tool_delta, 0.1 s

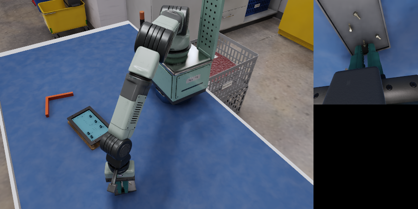R -123 824 433, 1 100 -10, 100 0 7, 12. Camera 1602, 0 69 72, 100 0 0

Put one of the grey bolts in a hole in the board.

R500500500500500500495
